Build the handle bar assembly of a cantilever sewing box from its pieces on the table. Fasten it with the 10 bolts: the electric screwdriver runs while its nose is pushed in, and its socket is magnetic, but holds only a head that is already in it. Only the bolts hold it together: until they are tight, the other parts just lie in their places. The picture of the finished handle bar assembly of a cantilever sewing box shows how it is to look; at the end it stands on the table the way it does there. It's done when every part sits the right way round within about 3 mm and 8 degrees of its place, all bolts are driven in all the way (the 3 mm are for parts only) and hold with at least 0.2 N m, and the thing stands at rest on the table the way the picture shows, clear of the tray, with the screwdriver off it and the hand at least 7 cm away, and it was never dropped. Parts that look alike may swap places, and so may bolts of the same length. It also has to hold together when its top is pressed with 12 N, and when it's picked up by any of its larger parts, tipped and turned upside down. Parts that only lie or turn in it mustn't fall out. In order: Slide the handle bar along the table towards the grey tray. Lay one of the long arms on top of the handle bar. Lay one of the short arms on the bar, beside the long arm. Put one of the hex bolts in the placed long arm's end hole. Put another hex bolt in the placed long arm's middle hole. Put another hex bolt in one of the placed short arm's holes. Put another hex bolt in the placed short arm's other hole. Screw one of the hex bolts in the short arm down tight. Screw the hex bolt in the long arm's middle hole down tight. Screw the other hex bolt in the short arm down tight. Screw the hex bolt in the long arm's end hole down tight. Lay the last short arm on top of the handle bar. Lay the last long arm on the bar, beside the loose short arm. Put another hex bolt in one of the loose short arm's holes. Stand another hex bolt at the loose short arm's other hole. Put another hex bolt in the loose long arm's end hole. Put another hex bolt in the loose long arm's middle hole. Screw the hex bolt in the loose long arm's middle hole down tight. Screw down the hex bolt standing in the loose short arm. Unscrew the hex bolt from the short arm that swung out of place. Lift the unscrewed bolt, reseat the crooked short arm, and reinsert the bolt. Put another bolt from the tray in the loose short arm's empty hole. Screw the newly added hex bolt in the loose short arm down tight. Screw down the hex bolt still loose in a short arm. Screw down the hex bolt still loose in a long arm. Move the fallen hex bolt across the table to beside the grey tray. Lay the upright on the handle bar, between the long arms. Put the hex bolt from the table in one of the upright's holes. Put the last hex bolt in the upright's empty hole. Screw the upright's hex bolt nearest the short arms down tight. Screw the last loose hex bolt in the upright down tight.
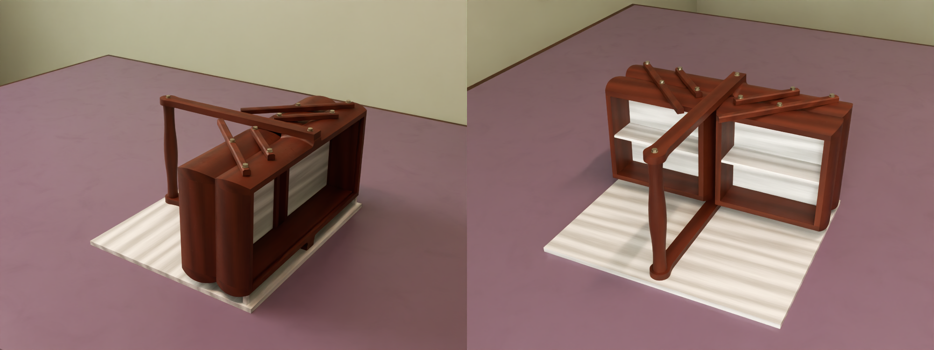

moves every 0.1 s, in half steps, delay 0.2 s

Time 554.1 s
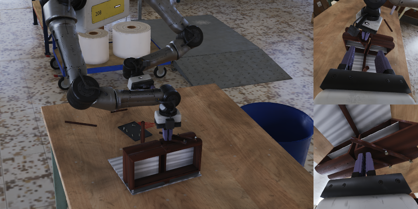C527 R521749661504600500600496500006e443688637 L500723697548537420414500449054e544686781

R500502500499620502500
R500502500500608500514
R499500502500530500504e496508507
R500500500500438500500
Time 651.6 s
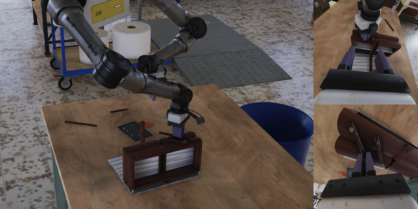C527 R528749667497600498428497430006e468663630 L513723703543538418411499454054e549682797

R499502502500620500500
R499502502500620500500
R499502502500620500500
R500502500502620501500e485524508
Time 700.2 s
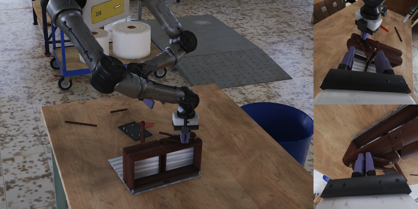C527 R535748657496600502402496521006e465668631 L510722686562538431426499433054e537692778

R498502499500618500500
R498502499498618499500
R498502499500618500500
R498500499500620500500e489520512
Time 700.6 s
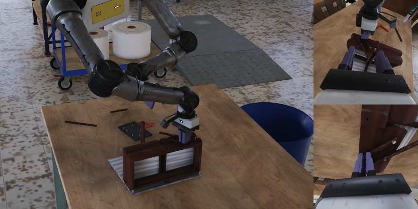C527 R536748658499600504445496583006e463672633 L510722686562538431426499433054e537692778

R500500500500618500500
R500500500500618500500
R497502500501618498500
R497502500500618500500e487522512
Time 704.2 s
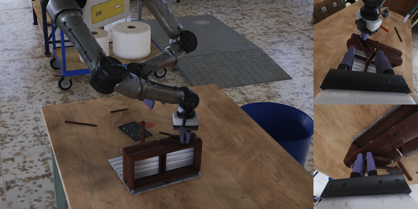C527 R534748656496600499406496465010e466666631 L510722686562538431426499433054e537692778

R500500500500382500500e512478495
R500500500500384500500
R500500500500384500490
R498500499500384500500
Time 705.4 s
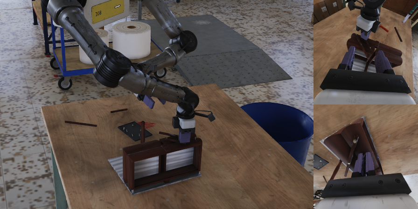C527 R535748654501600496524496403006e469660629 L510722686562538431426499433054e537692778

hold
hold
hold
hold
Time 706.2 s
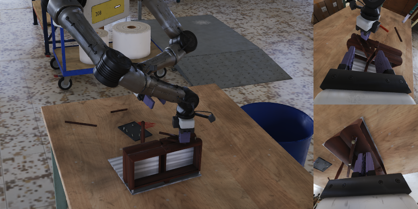C527 R535748654499600496488496401006e469660630 L510722686562538431426499433054e537692778

R501500498500616500500
R501500498500616500500e490514502
R501500498500618500500
R501500498500618500500
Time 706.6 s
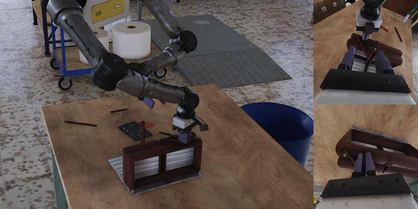C527 R534748656497600498422496437006e467664630 L510722686562538431426499433054e537692778

R500500497500618500500
R500500497500618500500e490516505
R500500500499618502500
R500500500499618502500
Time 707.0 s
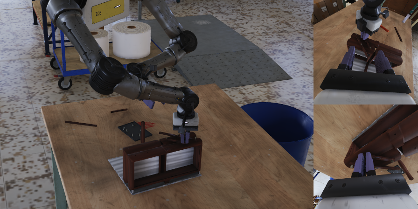C527 R535748657497600502402496520006e464668631 L510722686562538431426499433054e537692778

R498500499500618500500
R498500499500616500500
R497500500500616500500e491518508
R497500500500618500500
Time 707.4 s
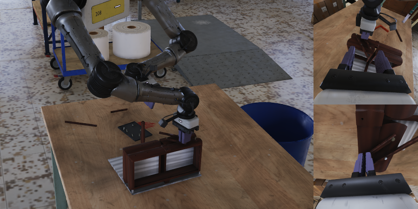C527 R536748658499600504454496588006e462673633 L510722686562538431426499433054e537692778

R499500502500618500500
R499500502502618501500
R497500503502616501500
R497498503500616500500e490522515
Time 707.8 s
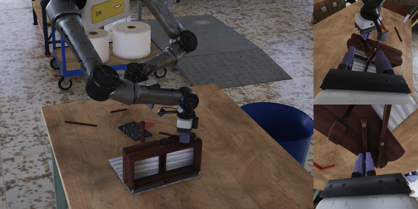C527 R538748657503600504539496592006e460678636 L510722686562538431426499433054e537692778

R497498503500618500500
R499500502500618500500
R500500503500616500500e491524522
R499498502500616500500
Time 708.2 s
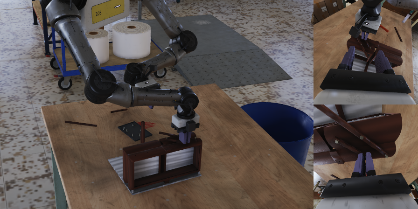C527 R538748655504600500596496528006e457684641 L510722686562538431426499433054e537692778

R499498502501618498500
R500498503501618498500e490524529
R500498503500616500500
R500498503500616500500
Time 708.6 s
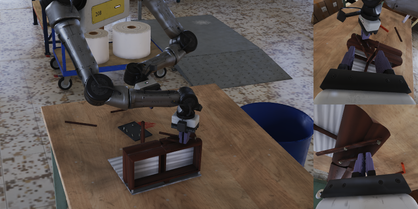C527 R537748654503600498583496444006e455689646 L510722686562538431426499433054e537692778

R502500501500564500515e494526534
R502500501500472500504
R500500500500404500500
R500500500500382500500
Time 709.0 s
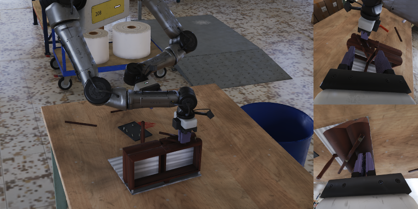C527 R536748654502600497563496423006e454693651 L510722686562538431426499433054e537692778

R502500501500380500500e508472464
R501498498500380500500
R501498498500382500500
R500500500502382501500
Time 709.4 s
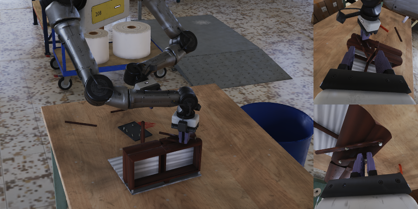C527 R538748655504600499600496502010e456687644 L510722686562538431426499433054e537692778

R500500500502382501500e513470474
R501498498500382500500
R500498497500382500500
R499500502502382501500
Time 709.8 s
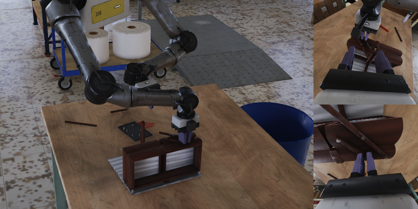C527 R538748656503600502562496579010e458682639 L510722686562538431426499433054e537692778

R502500501500382500500
R501500498500382500500e513472482
R500500500500382500500
R498500499500382500500
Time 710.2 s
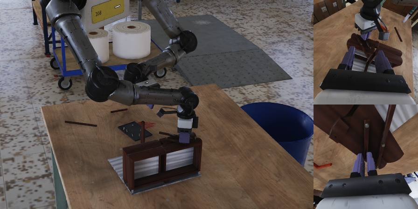C527 R537748658500600504489496599010e461676635 L510722686562538431426499433054e537692778

R499500502502382501500
R500498500502382501500
R500498500500382500500e513474488
R500500500500382500500
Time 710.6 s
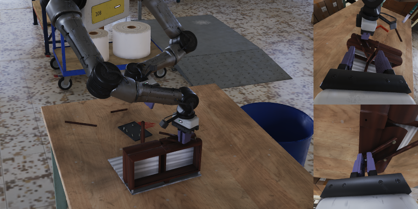C527 R535748657497600503410496544010e463672633 L510722686562538431426499433054e537692778

R500500500500382500500
R500500503500382500500
R500500500500382500500
R500500500500382500500e512476495
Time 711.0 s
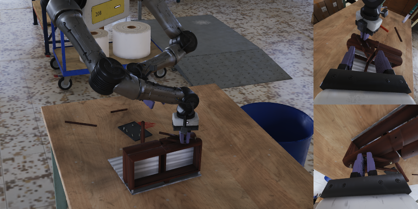C527 R534748656496600499409496458010e465667631 L510722686562538431426499433054e537692778

R500500500500382500500
R500500500500382500500
R500500500500382500490
R500498500500382500500
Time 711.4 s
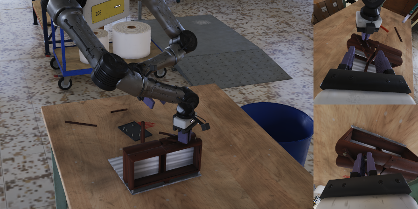C527 R534748655499600496475496403010e468663630 L510722686562538431426499433054e537691778

R500498500500408500500
R500500500502456501500
R498500499502488501500
hold
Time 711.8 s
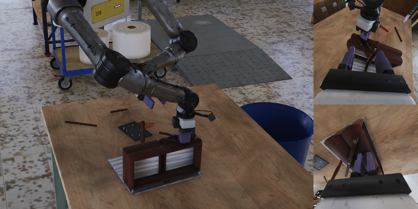C527 R535748654501600496527496404006e469661630 L510722686562538431426499433054e537692778

hold
hold
hold
hold
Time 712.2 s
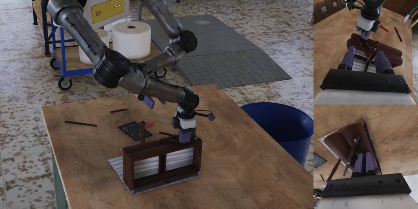C527 R535748654501600496528496404006e469661630 L510722686562538431426499433054e537692778

hold
hold
hold
R500500500500504500500
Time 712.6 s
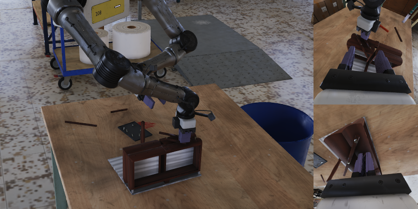C527 R535748654501600496528496404006e469661630 L510722686562538431426499433054e537692778

R500500500500540500500e500500500
R500500500500586500500
R500500500500612500500
R500500500500618500500
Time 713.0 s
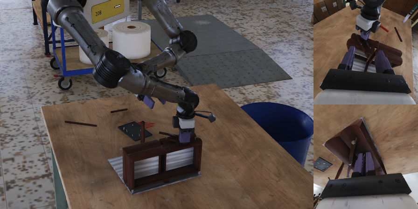C527 R535748654499600496496496400006e469661630 L510722686562538431426499433054e537692778

R500500500500620500500e492514503
R502502501500620500500
R502502501500618500500
R500502500500618500500
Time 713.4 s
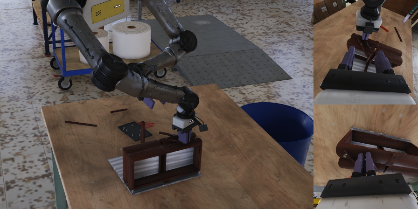C527 R534748656496600499414496450006e466665631 L510722686562538431426499433054e537691778

R500502500500620500500
R500502500500620500500e490518505
R500502500500618500500
R500502500500618500500
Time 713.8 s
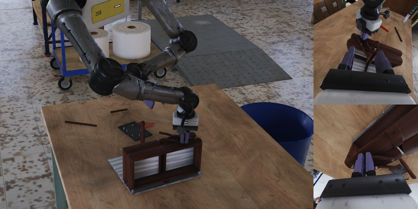C527 R535748658497600503407496536006e464670632 L510722686562538431426499433054e537692778

R500502500500620500500
R500502500499620502500
R500502500499618502500e492520512
R500502500500618500500
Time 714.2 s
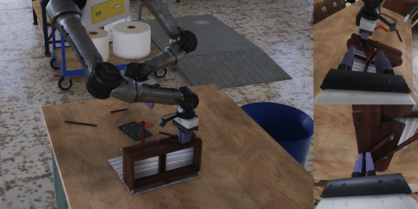C527 R536748658499600504470496595006e461675634 L510722686562538431426499433054e537692778

R498502499500618500500
R498502499500620500500
R498500499500620500500
R498500499500620500500e490522518
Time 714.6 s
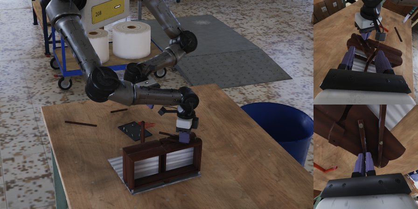C527 R538748657502600504546495589006e459680637 L510722686562538431426499433054e537692778

R498500499500618500500
R500500500499618502500
R500500500499618502500
R498502499498618499500e490524526
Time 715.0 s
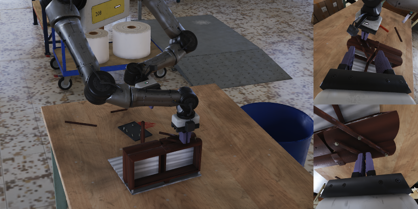C527 R538748655504600501598496520006e457685642 L510722686562538431426499433054e537692778

R498502499498620499500
R498500499500620500500
R500500500500620500500e495526533
R500500500500612500514e496530544
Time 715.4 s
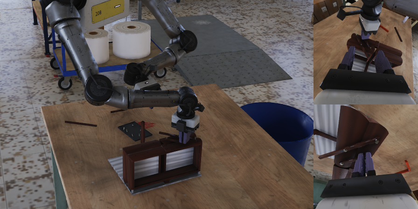C527 R536748654503600497569496428006e455691649 L510722686562538431426499433054e537691778

R500502500500538500504
R500500500500444500500
R500502500498394499500
R500502500498382499500
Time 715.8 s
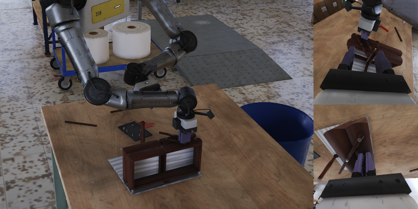C527 R536748654502600497566496425011e454694653 L510722686562538431426499433054e537692778

R500500500500380500500
R503498500500382500500
R500498500500382500500
R499500502502382501500e511470470
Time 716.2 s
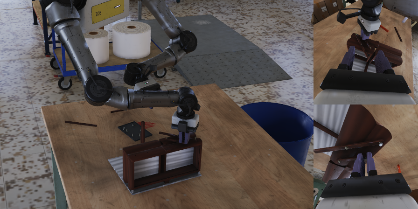C527 R538748655505600499600495504010e455689646 L510722686562538431426499433054e537692778

R500500500500382500500
R501498498500382500500
R500500500500382500500
R500500500500382500500
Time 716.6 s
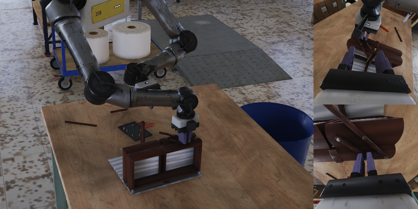C527 R538748656504600503568495573010e457683640 L510722686562538431426499433054e537692778

R500500500500382500500e514470478
R500500500500382500500
R501500498500382500500
R500500500499382502500
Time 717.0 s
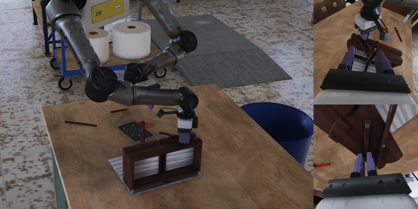C527 R536748658500600504476496597010e460677636 L510722686562538431426499433054e537692778

R500498500500382500500
R500498500500382500500
R500498500500382500500
R499500502500382500500e515474489
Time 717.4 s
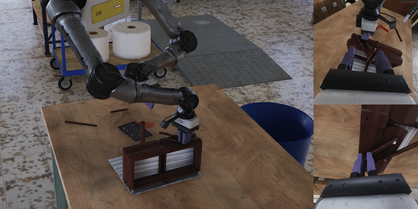C527 R535748657497600502409496542010e462673633 L510722686562538431426499433054e537692778

R500500500500384500500
R500500500500382500500
R499500502500382500500
R500500500500382500500
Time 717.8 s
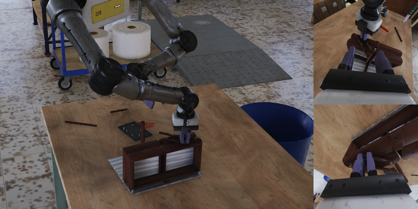C527 R534748656496600499406496467010e465668631 L510722686562538431426499433054e537692778

R501500498500382500500
R501500498500382500490e515478495
R500500500500382500500
R500498500500386500500
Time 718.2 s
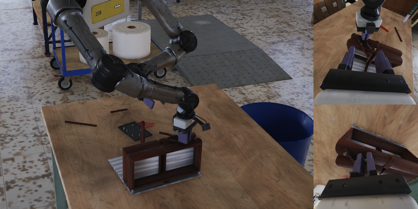C527 R534748654499600496477496403010e467664630 L510722686562538431426499433054e537692778

R500498500500422500500
R500500500500468500500
hold
hold
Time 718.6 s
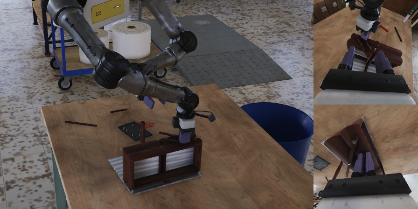C527 R535748654501600496523496403006e469661630 L510722686562538431426499433054e537692778

hold
hold
hold
hold
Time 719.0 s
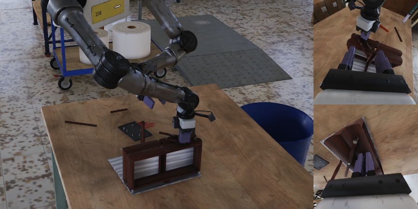C527 R535748654501600496523496403006e469661630 L510722686562538431426499433054e537692778

hold
hold
hold
R500500500500518500500
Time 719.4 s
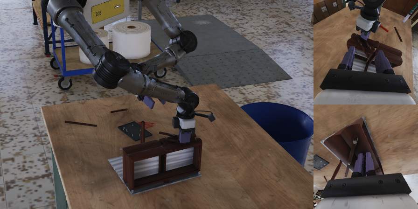C527 R535748654501600496523496403006e469661630 L510722686562538431426499433054e537692778

R500500500500564500500
R500500500500602500500e493512502
R499500502500616500500
R499500502500618500500
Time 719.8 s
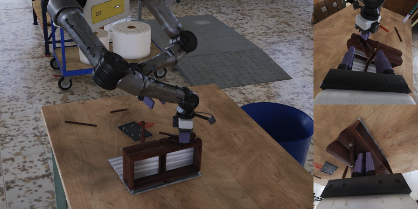C527 R534748654499600496480496402006e468663630 L510722686562538431426499433054e537692778

R500500500500618500500
R500500500500618500500e492516506
R500500500500618500500
R500500500500618500500
